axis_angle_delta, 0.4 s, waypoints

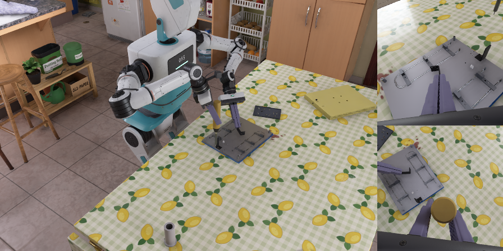R 439 -147 252, 32 26 -91, 62 -79 0, 31. L 422 89 60, 57 -49 -66, -65 -76 1, 1. Base. Camera 1045 -1211 1153, -46 65 -61, 82 57 -2

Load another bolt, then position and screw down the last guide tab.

right position: 0.0 0.0 0.1; gripper: 0.0
left position: 0.3 -2.0 2.8; rotation: -0.54 0.70 0.47 22.2; gripper: 0.0
base: 0.0 0.0 0.0
